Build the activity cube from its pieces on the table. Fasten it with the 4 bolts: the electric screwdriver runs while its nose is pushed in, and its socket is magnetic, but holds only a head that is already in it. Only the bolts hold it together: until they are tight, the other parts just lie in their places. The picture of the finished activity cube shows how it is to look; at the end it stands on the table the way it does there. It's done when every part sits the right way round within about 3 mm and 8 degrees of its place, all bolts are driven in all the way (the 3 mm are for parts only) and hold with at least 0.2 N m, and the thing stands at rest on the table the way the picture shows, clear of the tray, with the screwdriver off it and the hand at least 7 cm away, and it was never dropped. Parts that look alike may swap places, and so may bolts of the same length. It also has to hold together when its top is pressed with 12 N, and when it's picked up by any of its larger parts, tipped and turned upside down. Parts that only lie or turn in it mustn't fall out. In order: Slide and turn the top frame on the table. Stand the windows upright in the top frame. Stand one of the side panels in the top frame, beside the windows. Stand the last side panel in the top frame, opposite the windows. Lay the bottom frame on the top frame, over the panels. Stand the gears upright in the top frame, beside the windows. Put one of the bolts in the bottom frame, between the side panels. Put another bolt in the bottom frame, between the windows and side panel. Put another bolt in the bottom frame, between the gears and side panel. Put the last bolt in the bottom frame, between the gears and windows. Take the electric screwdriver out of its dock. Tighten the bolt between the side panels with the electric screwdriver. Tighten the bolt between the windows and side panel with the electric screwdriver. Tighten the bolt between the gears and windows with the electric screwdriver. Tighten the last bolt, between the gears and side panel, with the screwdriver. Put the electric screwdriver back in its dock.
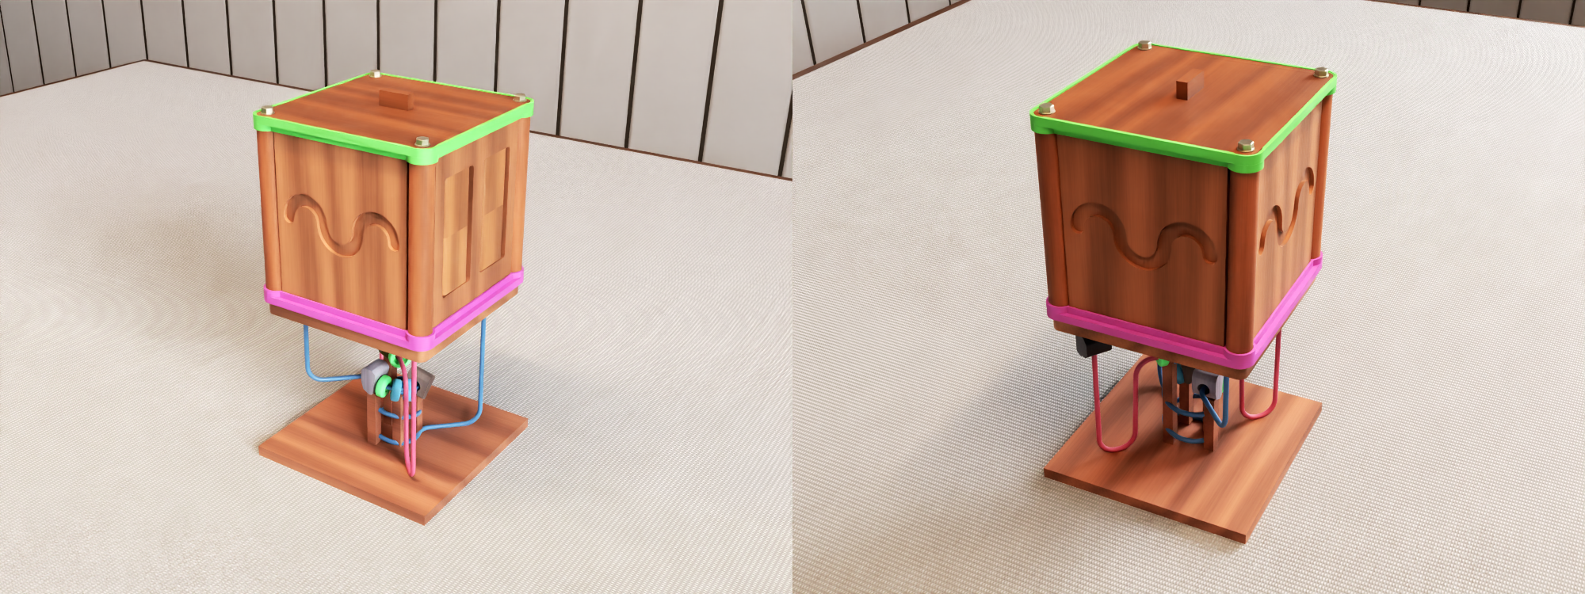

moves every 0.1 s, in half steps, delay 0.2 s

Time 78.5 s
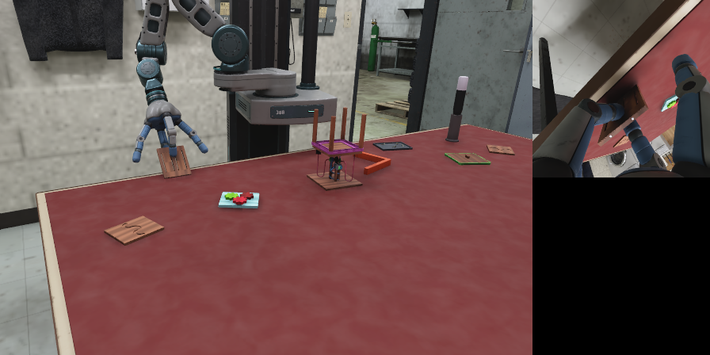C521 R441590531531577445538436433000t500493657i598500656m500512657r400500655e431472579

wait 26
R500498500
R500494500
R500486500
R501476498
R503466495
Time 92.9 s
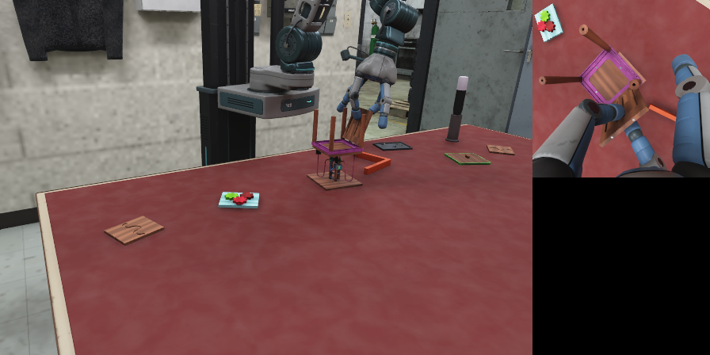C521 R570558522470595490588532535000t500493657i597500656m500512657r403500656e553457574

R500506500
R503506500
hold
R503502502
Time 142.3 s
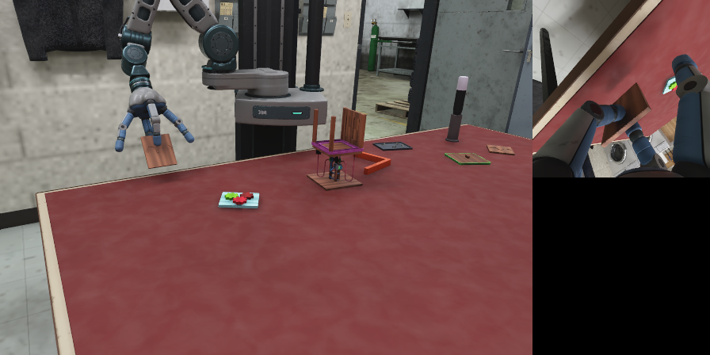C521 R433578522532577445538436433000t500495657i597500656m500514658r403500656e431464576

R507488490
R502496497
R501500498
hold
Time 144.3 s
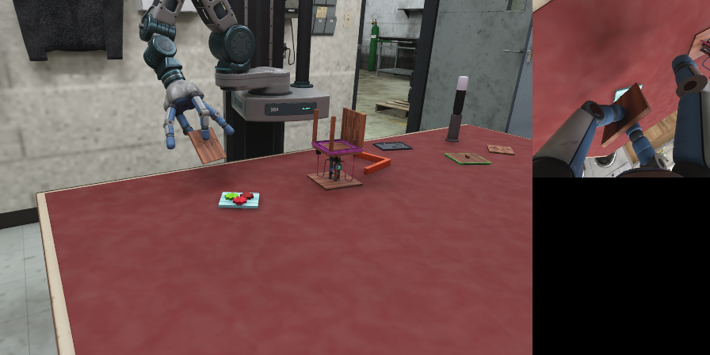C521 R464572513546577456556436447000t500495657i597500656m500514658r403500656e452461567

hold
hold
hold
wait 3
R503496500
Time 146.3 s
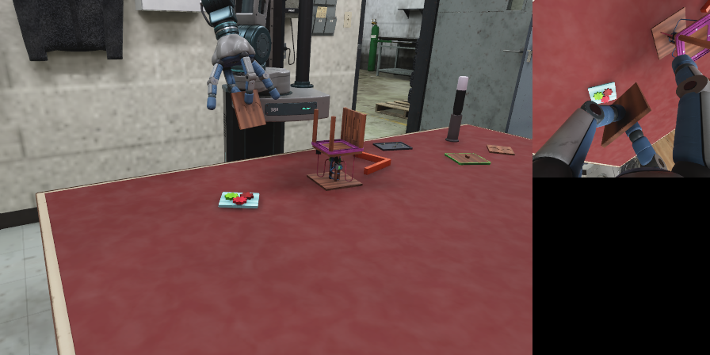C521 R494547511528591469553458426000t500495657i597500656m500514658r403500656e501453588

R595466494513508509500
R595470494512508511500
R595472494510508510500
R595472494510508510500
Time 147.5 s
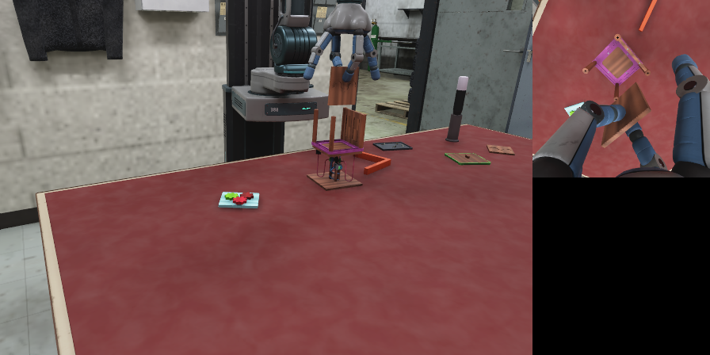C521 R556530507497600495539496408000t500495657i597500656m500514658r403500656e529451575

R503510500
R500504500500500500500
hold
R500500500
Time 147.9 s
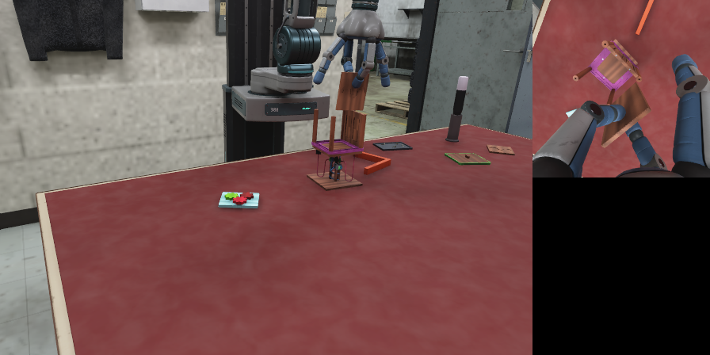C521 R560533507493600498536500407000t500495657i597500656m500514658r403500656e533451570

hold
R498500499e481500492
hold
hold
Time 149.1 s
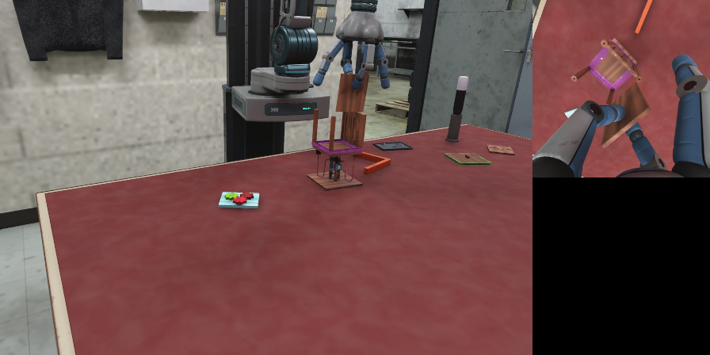C521 R560534507494600496536498407000t500495657i597500656m500514658r403500656e530451570

R502508501498498499500
R502504501
R502502501
R502502501
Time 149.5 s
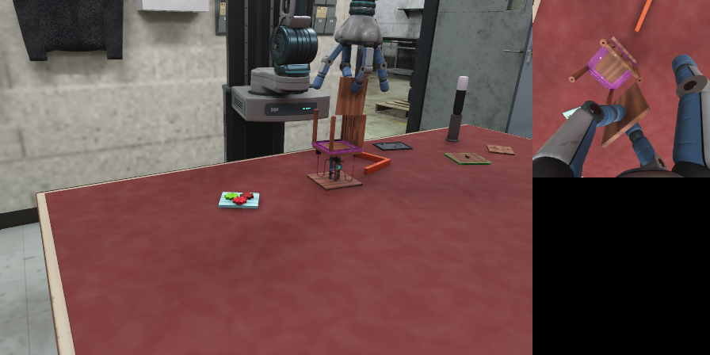C521 R560536507495600494537497407000t500495657i597500656m500514658r403500656e530451571

R500504500501500498500
R498504499502500494500
R494504498503502492500
R494506498503500492500
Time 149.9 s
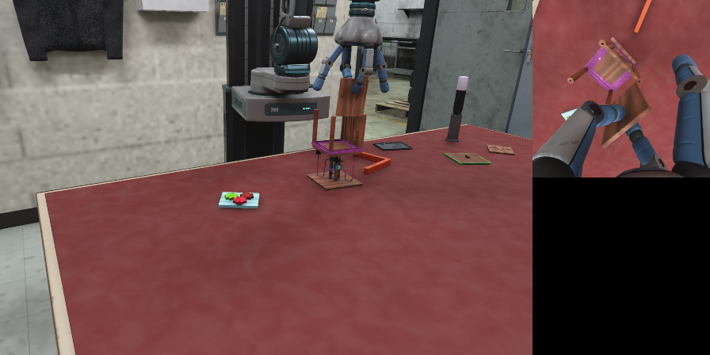C521 R560537507496600495537497407000t500495657i597500656m500514658r403500656e530451571

R495506497502500494500
R497508498
R497510500501500498500
R497516500
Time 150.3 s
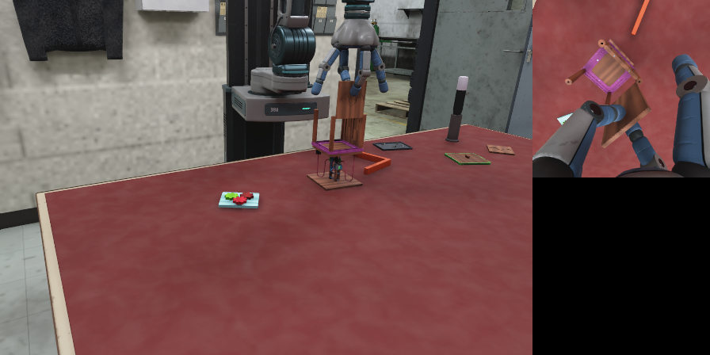C521 R559538506500600496536496407000t500495657i597500656m500514658r403500656e528451570

R498524499
R501530496506500502500
R504534491514500505500
R506536485519500508500
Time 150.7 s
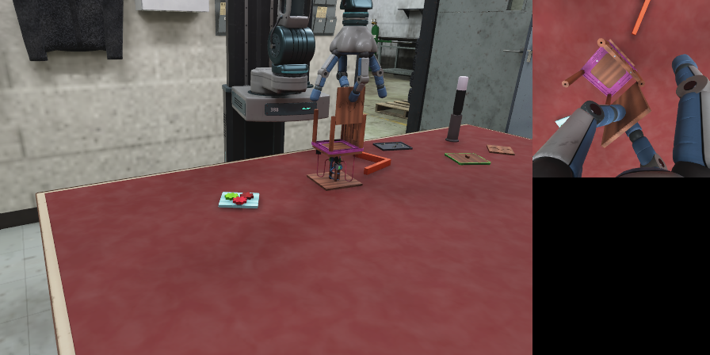C521 R559542506501600497536497407000t500495657i597500656m500514658r403500656e528451569

R507538483523500509500
R507540483525500510500
R505542482525500510500
R506536485523500509500
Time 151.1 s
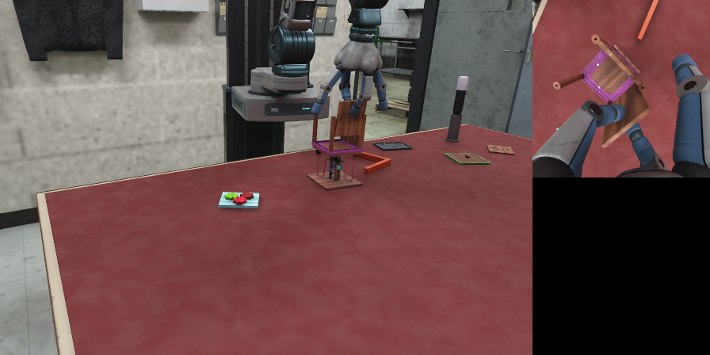C521 R560550504495599513536514408000t500495657i597500656m500514658r403500656e534454556

R505528489517500507500
R503518492509500504500
R502508497504500501500
R500500500
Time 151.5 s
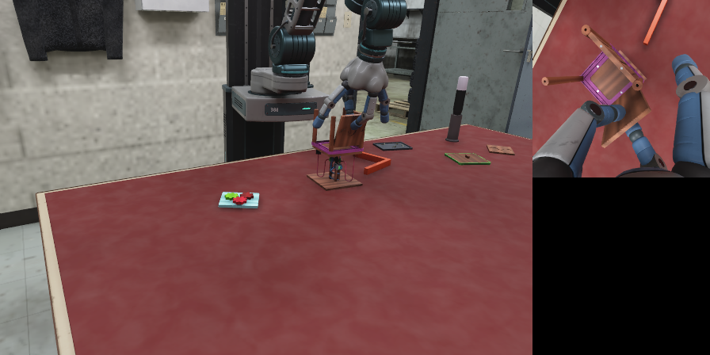C521 R561557501489595528535530411000t500495657i597500656m500514658r403500656e541461542

hold
hold
hold
hold
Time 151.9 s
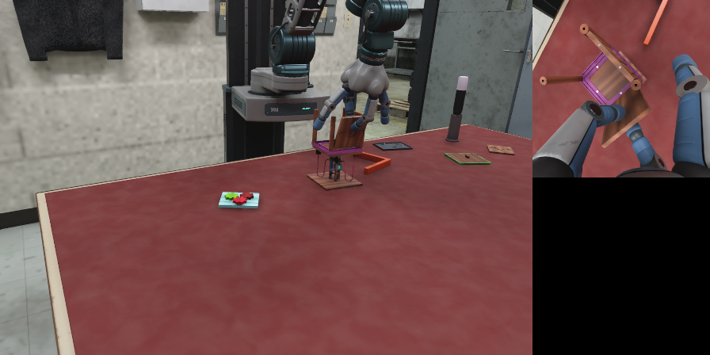C521 R561558501489595529535531411000t500495657i597500656m500514658r403500656e541463540

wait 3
R500504500
R500506500500502503500
R500506500
R500506500
R500504500
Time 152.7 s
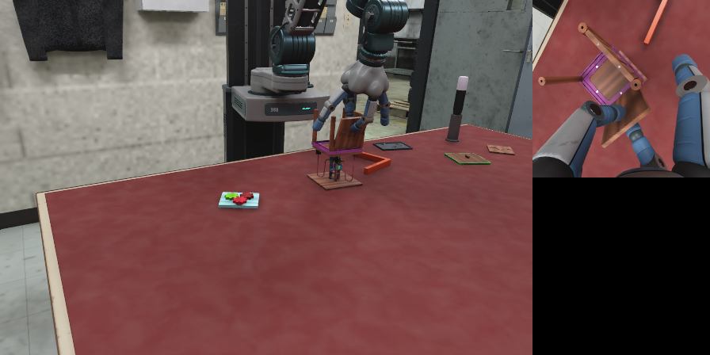C521 R561559501488595529534531411000t500495657i597500656m500514658r403500656e541463540

R501502496
R502502494
hold
R500498500497500498500
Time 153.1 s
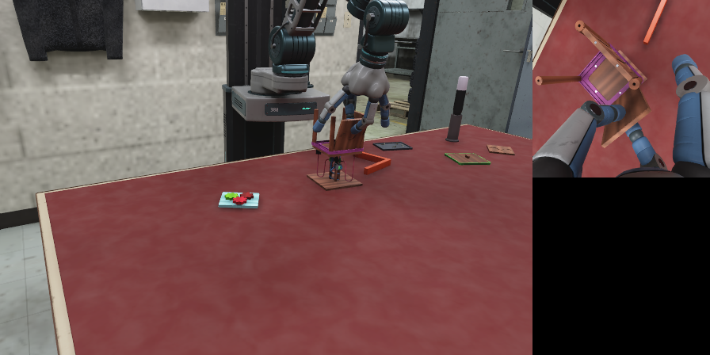C521 R561559500488595529534531411000t500495657i597500656m500514658r403500656e542464539

R499498504492500497500
R497498508491500496500
R496498509489500495500
R496498509485500494500
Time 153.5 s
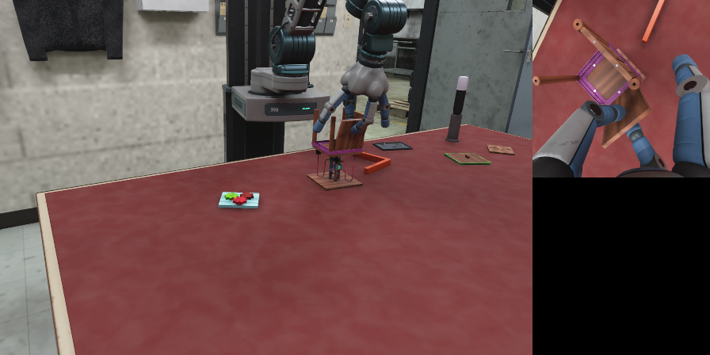C521 R561560501489596526534528410000t500495657i597500656m500514658r403500656e541463540

R495498511483500493500
R495498514483500493500
R494498513483500493500
R495500514483500493500
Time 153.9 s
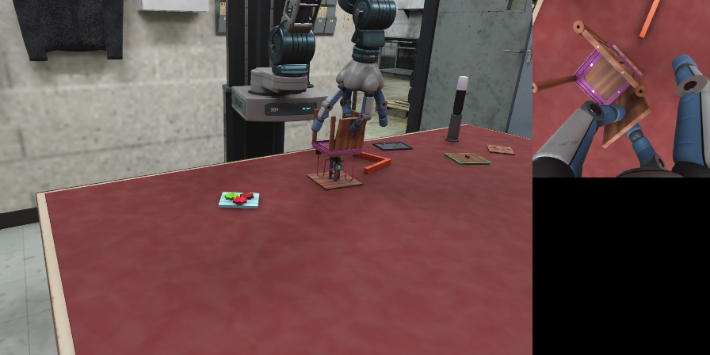C521 R560559503494599515535516408000t500495657i597500656m500514658r403500656e538458547

R495500514485500494500
R496502512485500494500
R495502511486500495500
R494502508491500496500
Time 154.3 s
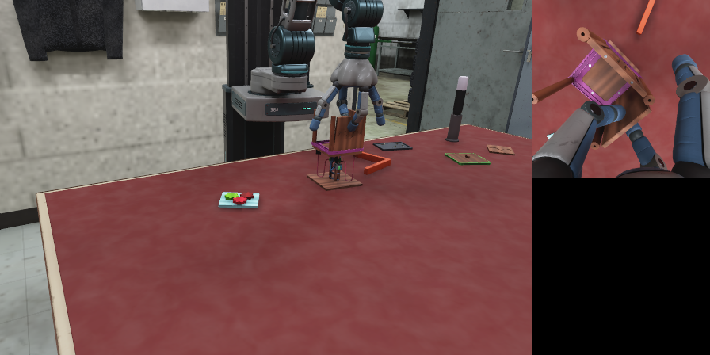C521 R559559505499600503536503407000t500495657i597500656m500514658r403500656e534454556

R498502503
hold
hold
hold
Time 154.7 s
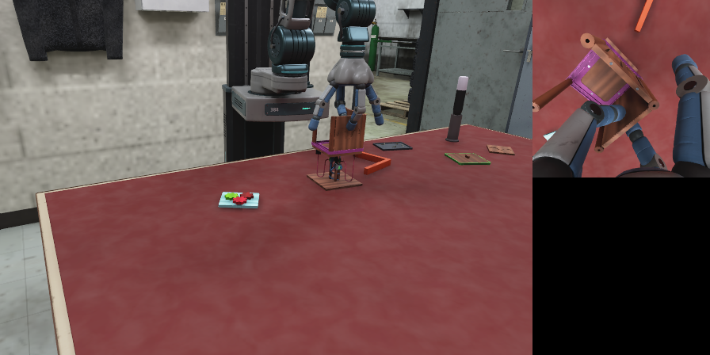C521 R559560506501600497536497407000t500495657i597500656m500514658r403500656e532453561

hold
Rt500507496m500487494
Rt500501500m500499500
Rt500498500m500502500
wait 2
Rt500499499m500501499
Rt500497500i502500499r498500499
hold
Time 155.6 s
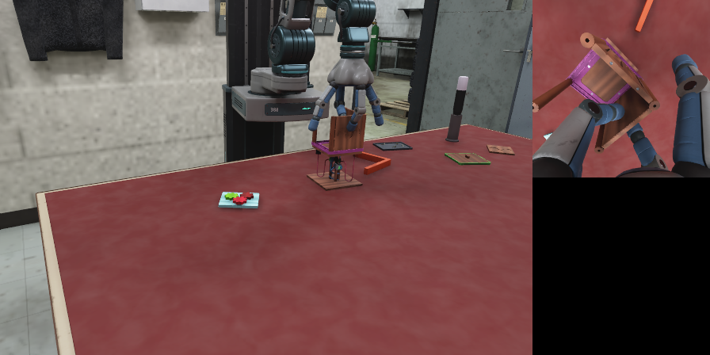C521 R559560506501600497536497407004t500493657i597500656m500516658r403500656e532453561

Rt500494501i509500496r491500496
R499500502i516500490m500498500r483500491
R500500500t500495500i516500490m500499500r483500489
R502500494t500497500i513500491r487500491
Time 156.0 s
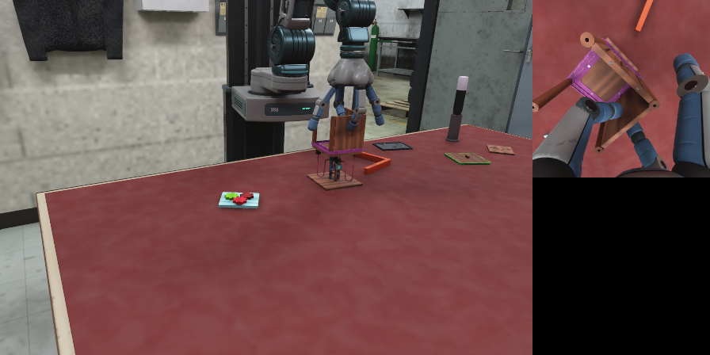C521 R559560506501600497536497407009t500489657i601500654m500517657r400500654e532453561

R503500492i511500491r492500494
Rr494500495
Ri505500495r495500495
Rr496500496
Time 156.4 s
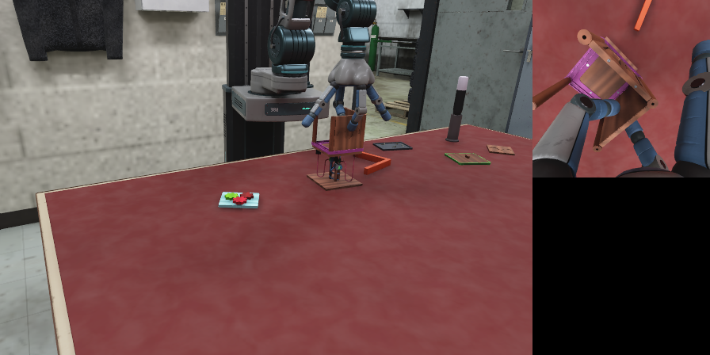C521 R559560505501600497536497407013t500484657i619500643m500516657r382500643e532453560

R500498500
R500492500
R500484500r499500499
R500478500
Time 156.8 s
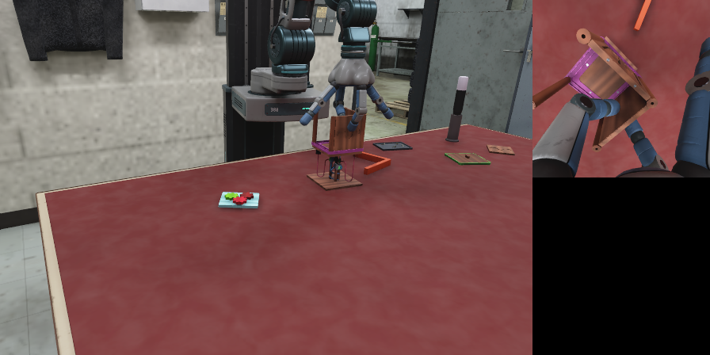C521 R559560505501600497536497407013t500484657i623500639m500516657r377500639e532453560

R500470500
R500460500
R500454500
R500454500
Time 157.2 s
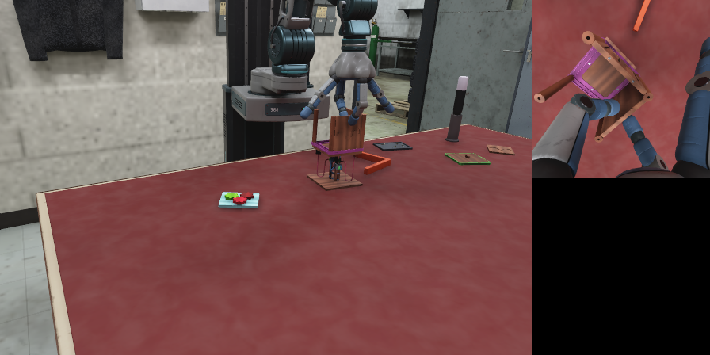C521 R559556505501600497536497407013t500484657i624500638m500516657r376500638e531452563

R500458500
R500466500
R500476500
hold
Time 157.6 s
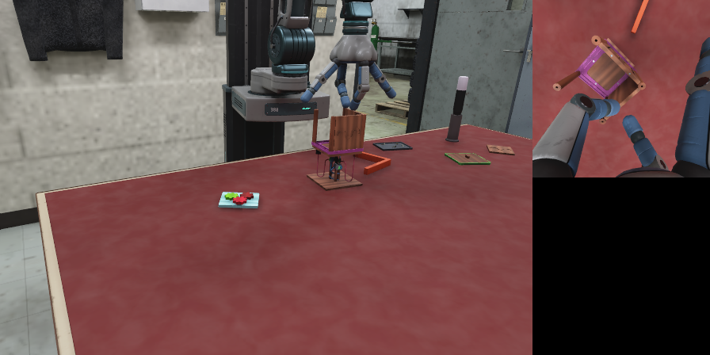C521 R559546505501600497536497407013t500484657i624500638m500516657r376500638e529452567

hold
hold
hold
hold
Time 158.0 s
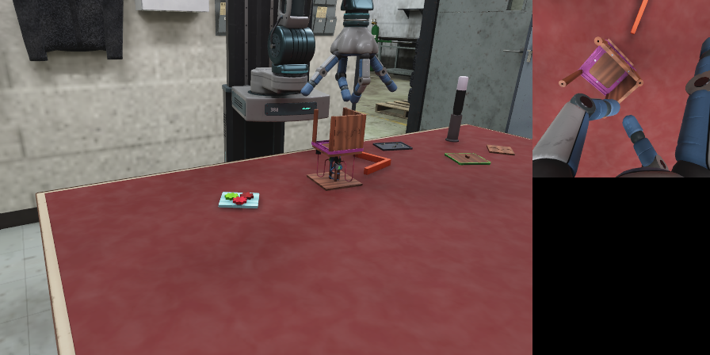C521 R559542505501600497536497407013t500484657i624500638m500516657r376500638e529451568

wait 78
B500500502
R504498501500498500500 B500500507
R514498505500496500500 B500500514
R522500511500496500500 B500500521
R525500513499494502500 B500500528
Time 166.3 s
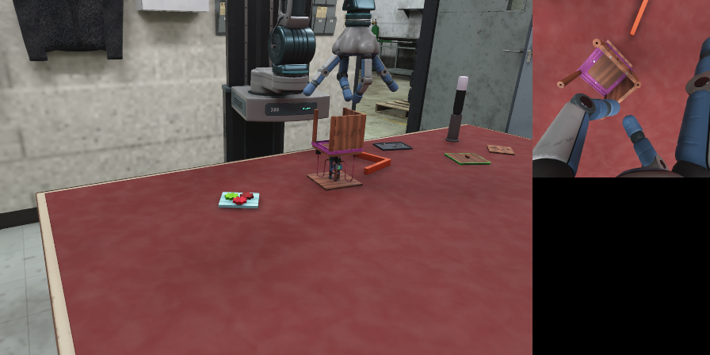C521 R561542506501600497538497407013t500484657i624500638m500516657r376500638e529451568

R525500513499494502500 B500500534
R524500514500494500500 B500500539
R521500515500494500500 B500500545
R518500513500494500500 B500500550
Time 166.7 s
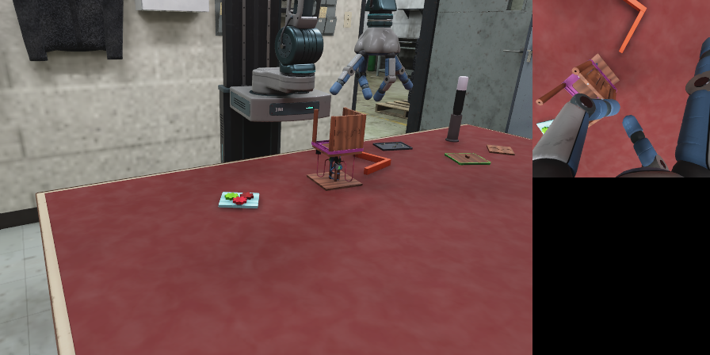C521 R577542514501600497550497413013t500484657i624500638m500516657r376500638e536451571

R520500514 B500500555
R517500514500496500500 B499500559
R514500515500494500500 B499500564
R513498516 B500500568
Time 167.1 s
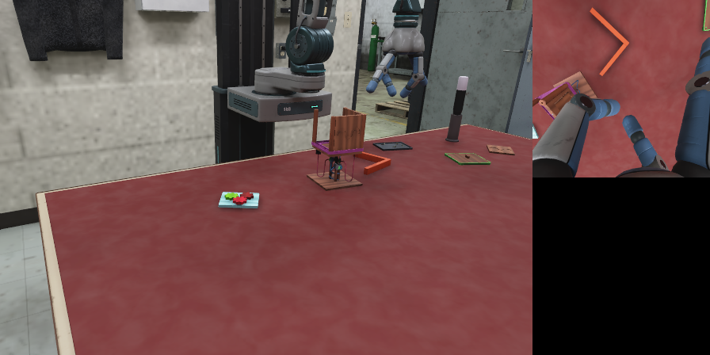C521 R599542531502600497566497425013t500484657i624500638m500516657r376500638e546451576

R514500515500496500500 B500500572
R511500512500496500500 B500500575
R506500512500496500500 B500500577
R505500511 B499500579
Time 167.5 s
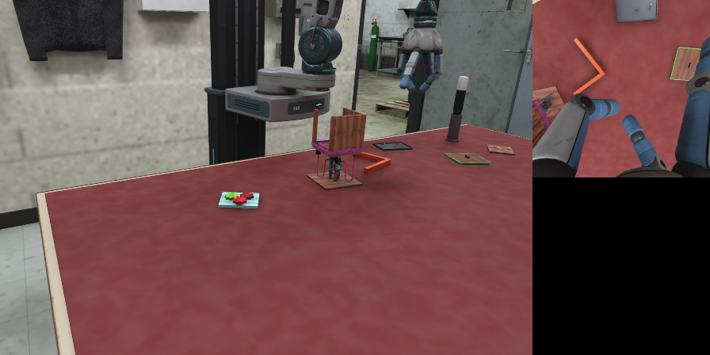C521 R620542556502600498582497443013t500484657i624500638m500516657r376500638e557452587

R506500509500498500500 B499500581
R503498510 B500500583
R503500507500498500500 B500500583
R500500503 B500500582
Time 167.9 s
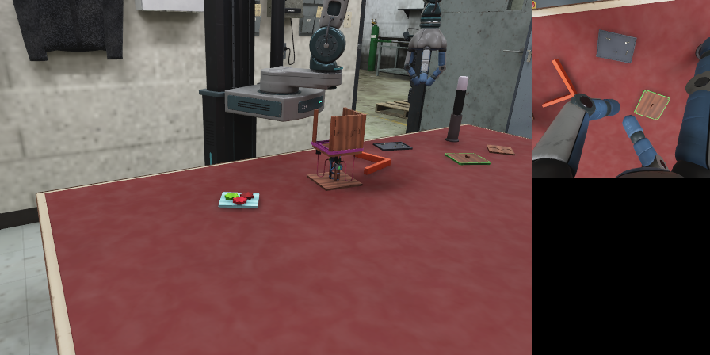C521 R635542588502600498594497467013t500484657i624500638m500516657r376500638e566452601

B500500582
B499500581
R500500497 B499500580
R499500494 B500500578
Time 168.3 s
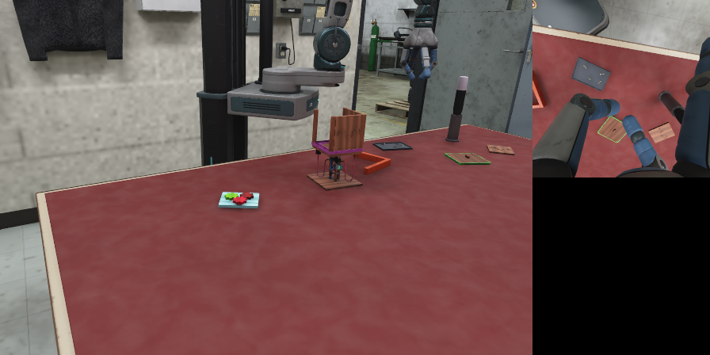C521 R641542622503600499600497493013t500484657i624500638m500516657r376500638e571452617

R500500493500502500500 B500500575
R502500490 B500500571
R502498487501504498500 B500500568
R503500485 B499500564
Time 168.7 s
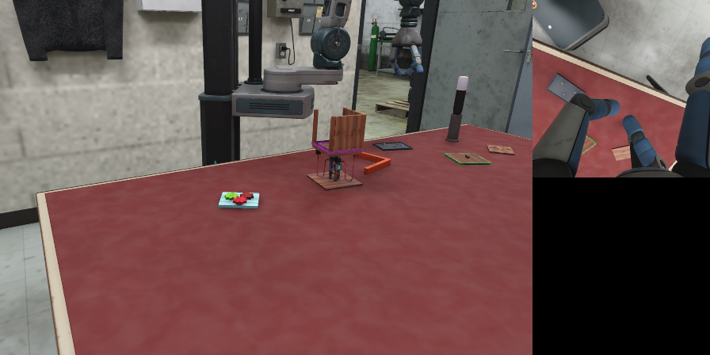C521 R638542653503600500599497516013t500484657i624500638m500516657r376500638e572452632

R504500483500504500500 B499501559
R504500483 B500501555
R507500483500504500500 B500501550
R507500480500504500500 B500501543
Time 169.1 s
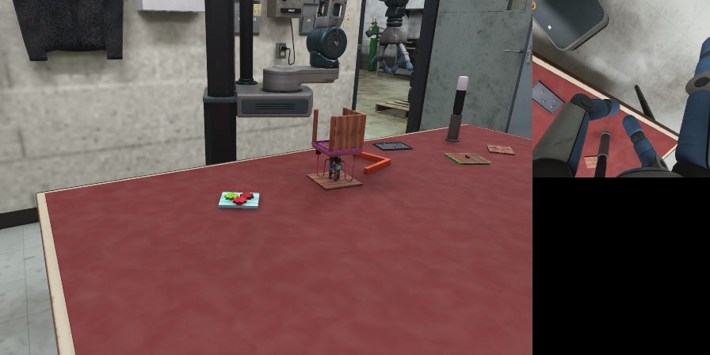C521 R632542675503600500595497532013t500484657i624500638m500516657r376500638e570452644

R509500477500506500500 B500501538
R512500476500506500500 B500501532
R511500478500506500500 B499501526
R511500478500504500500 B499501520
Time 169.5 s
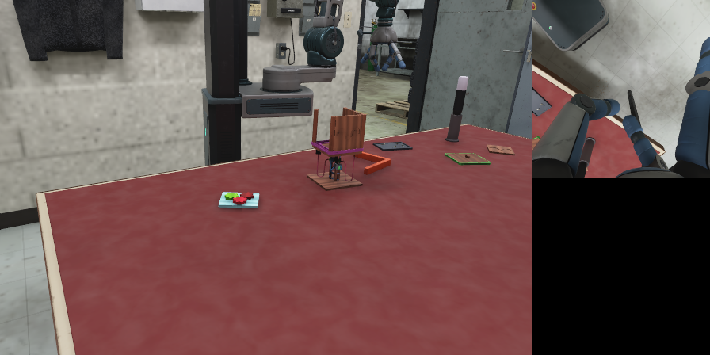C521 R627542687503600501591497541013t500484657i624500638m500516657r376500638e567451651

R512500476500506500500 B500501514
R514500476500506500500 B500501507
R513500475500506500500 B504501501
R509500477500504500500 B515501499
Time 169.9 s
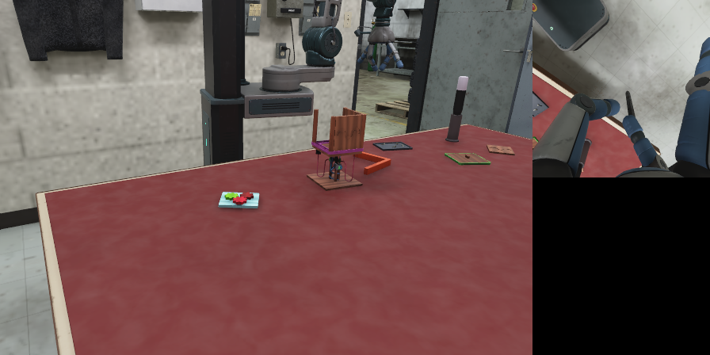C521 R626542689503600501590497543013t500484657i624500638m500516657r376500638e566451653

R510502485500504500500 B530500497
R512502489499504502500 B543500493
R511502488 B551500493
R505500493 B552499494
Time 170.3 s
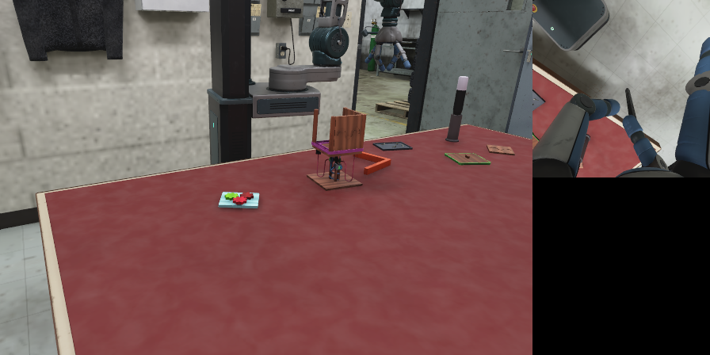C521 R636542689503600501591497541013t500484657i624500638m500516657r376500638e573451655

R501500498 B548499493
B539499495
R497498500 B525499497
R493498503
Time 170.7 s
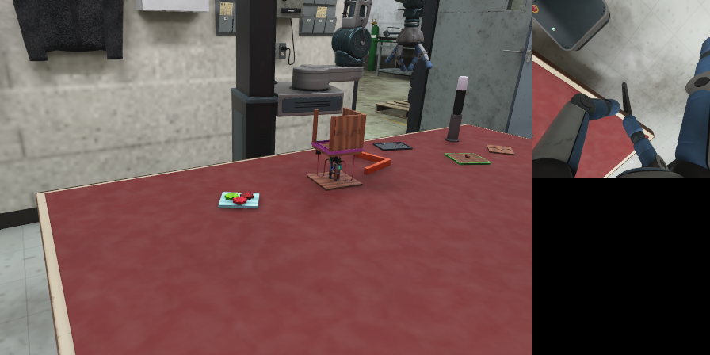C521 R659542694503600500592497540013t500484657i624500638m500516657r376500638e595451661

hold
R494498505501498498500
R499500509
R498500506
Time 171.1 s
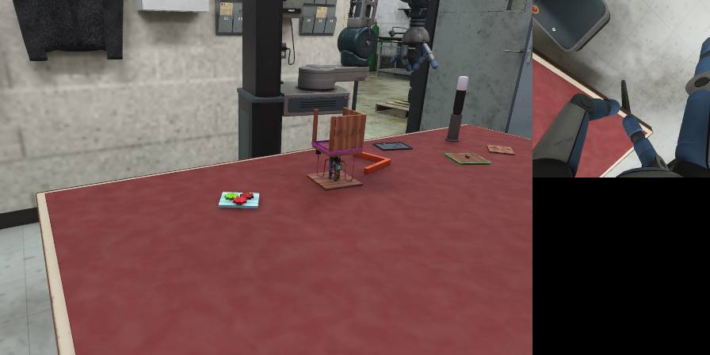C521 R662542694503600500592497539013t500484657i624500638m500516657r376500638e601451662

hold
hold
R501502498
hold
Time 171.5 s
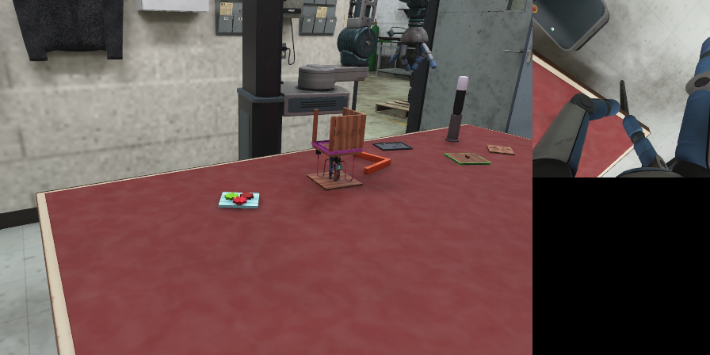C521 R662542695503600501592497540013t500484657i624500638m500516657r376500638e601451662

R501500498
R500500500 B500500500
hold
hold
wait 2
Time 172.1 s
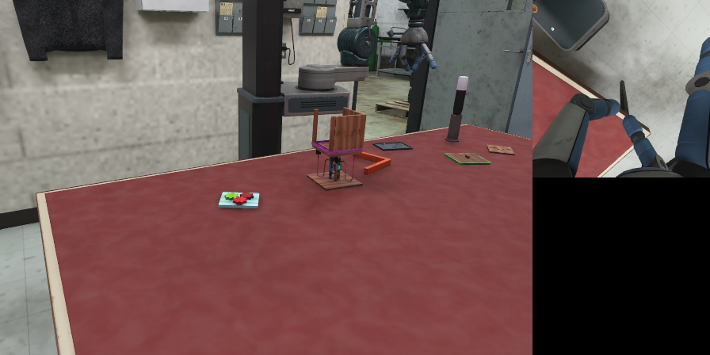C521 R662542695503600501592497540013t500484657i624500638m500516657r376500638e600451663

R498496496
R492488487500498500500
R484474474500494500500t500489500m500511500
R477458457500490500500t500478500m500523500
R473448442499488502500t500477500m500527500
R473444430499486502500t500481500
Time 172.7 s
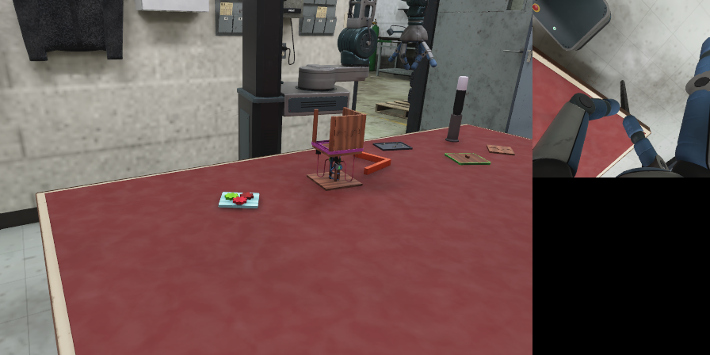C521 R660541694503600501591497541014t500484657i624500638m500517657r376500638e597451660

R480446420499484502500
R488450413499484502500
R495456406499484502500
R505462403499482502500
